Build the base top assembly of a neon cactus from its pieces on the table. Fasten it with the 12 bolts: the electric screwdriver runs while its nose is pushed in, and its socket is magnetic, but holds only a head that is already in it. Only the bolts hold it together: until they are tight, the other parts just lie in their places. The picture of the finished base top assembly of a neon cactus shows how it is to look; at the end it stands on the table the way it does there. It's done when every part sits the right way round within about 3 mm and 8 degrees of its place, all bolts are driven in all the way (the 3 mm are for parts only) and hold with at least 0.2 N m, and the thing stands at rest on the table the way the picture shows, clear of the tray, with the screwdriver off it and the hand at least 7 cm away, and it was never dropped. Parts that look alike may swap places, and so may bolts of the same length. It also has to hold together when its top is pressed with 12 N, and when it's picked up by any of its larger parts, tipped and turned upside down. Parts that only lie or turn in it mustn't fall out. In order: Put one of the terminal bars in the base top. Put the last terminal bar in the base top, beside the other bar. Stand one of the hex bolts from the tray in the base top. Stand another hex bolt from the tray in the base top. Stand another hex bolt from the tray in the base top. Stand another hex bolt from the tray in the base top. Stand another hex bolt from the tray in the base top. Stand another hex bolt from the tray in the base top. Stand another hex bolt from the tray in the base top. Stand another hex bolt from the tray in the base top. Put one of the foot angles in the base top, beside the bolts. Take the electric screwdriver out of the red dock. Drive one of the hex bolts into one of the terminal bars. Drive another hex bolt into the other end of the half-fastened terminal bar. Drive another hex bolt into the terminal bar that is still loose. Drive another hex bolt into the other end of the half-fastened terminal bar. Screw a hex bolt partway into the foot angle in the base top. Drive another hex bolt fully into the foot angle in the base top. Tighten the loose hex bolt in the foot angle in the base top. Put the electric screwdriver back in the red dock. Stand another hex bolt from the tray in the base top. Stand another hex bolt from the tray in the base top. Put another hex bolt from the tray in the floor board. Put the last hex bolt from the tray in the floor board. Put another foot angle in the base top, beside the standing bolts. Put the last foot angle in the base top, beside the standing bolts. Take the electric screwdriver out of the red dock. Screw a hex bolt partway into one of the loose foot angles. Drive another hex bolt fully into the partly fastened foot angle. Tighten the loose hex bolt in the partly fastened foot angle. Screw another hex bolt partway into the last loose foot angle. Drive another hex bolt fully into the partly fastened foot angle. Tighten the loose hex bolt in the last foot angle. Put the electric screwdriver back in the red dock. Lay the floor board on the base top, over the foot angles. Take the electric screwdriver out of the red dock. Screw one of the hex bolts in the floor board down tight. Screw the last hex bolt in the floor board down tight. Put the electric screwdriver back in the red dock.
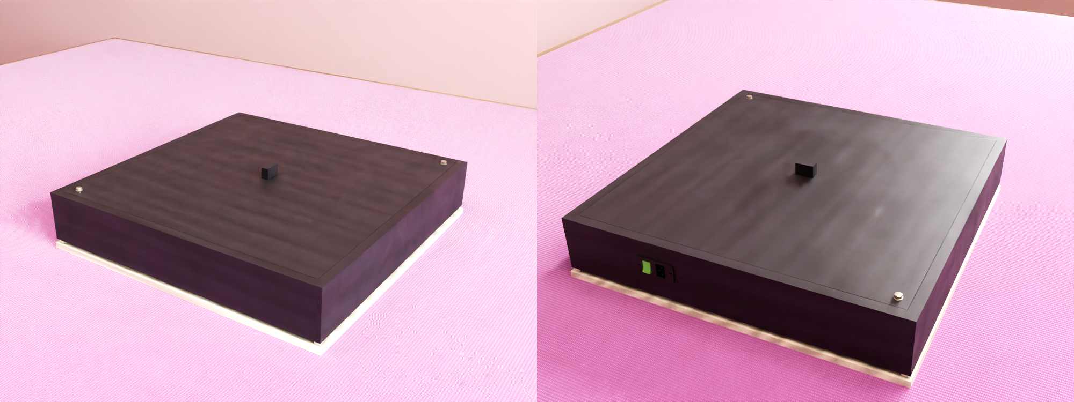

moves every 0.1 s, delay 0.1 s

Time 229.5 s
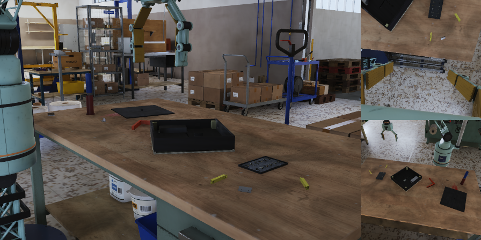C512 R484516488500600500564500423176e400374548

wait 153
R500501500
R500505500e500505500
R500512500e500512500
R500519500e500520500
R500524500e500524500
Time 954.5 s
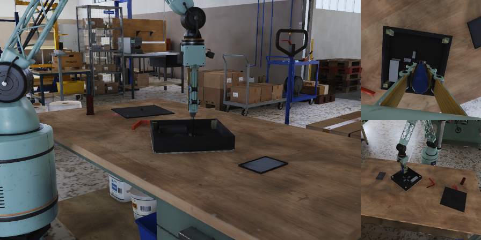C512 R512565604501600501513501401031e429397587

hold
hold
hold
R500504500
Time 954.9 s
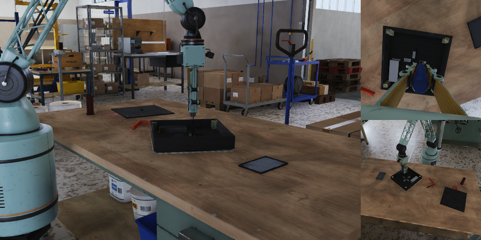C512 R511565604501600501513501401031e428397587

hold
hold
hold
hold
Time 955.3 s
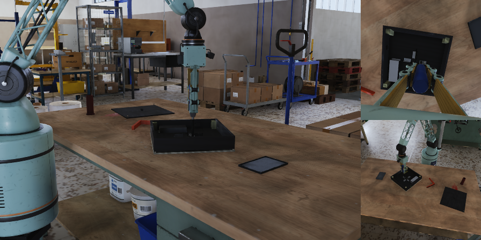C512 R512565604501600501513501401031e429397587

hold
hold
hold
hold
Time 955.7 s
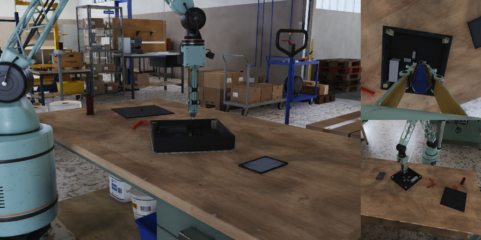C512 R512565604501600501513501401031e429397587

hold
hold
hold
hold
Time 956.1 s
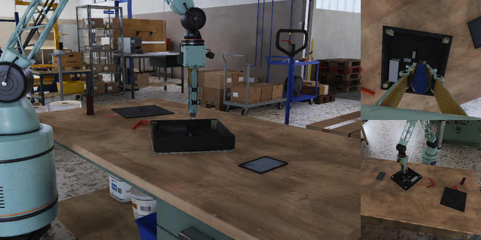C512 R512565604501600501513501401031e429397587

R499502500
R499499500
R499498500
hold
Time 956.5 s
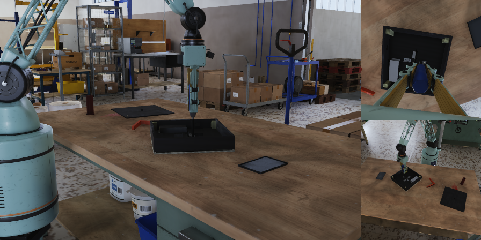C512 R511564604501600501513501401031e428397586

hold
hold
hold
hold
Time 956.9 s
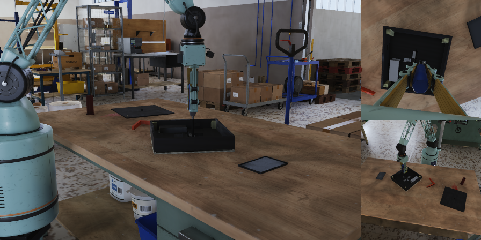C512 R511564604501600501513501401031e428397586

hold
hold
hold
hold
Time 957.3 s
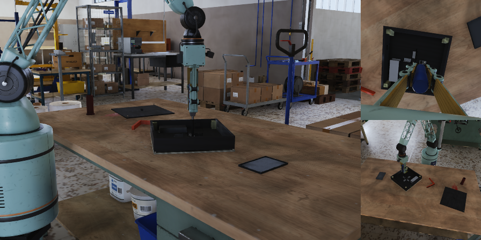C512 R511564604501600501513501401031e428397586

hold
hold
hold
hold
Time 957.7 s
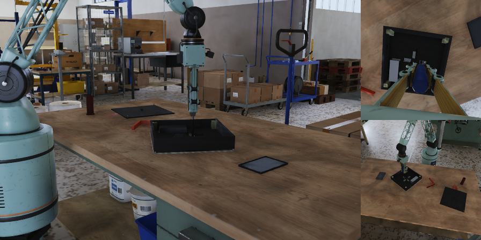C512 R511564604501600501513501401031e428397586

hold
hold
hold
R500498498
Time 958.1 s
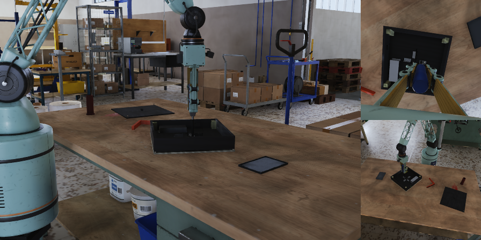C512 R511564604501600501513501401031e428397586

R502492493
R503489489
R502493488
R502500492
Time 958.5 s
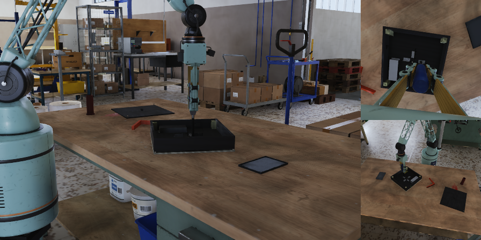C512 R512561601501600502513502401031e427396584

R501501495
hold
hold
hold
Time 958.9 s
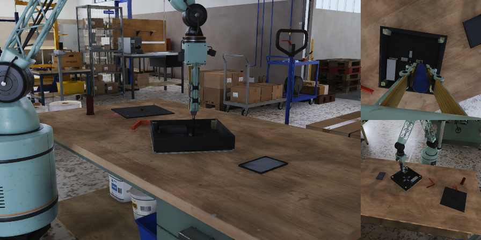C512 R512562599501600501513501401031e427396584

hold
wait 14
R500500499
R500502499
R500503500
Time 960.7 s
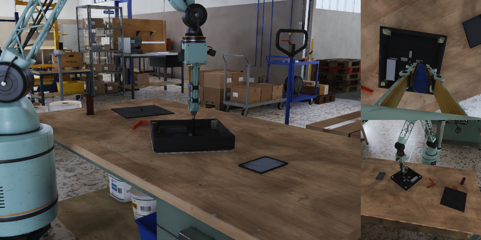C512 R512562599501600501513501401031e428396584

R500502501
R500502500
R499503500
R499504500
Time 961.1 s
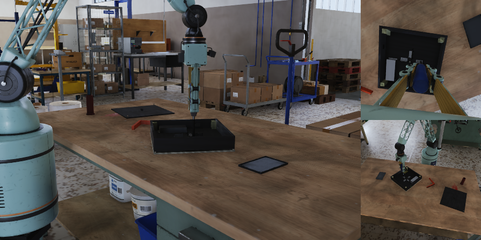C512 R512563599501600501513501401031e428397584

R500505500
R500506500
hold
hold
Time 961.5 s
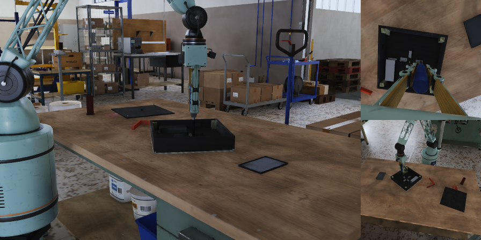C512 R512564599501600501513501401031e429397584

R500503500
hold
hold
hold
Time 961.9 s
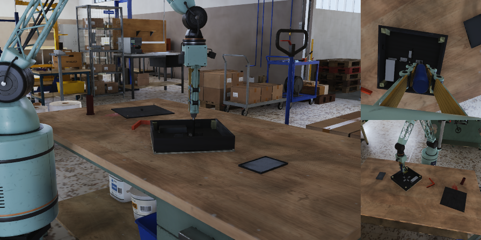C512 R512564599501600501513501401031e429397584

hold
R499503500
hold
hold
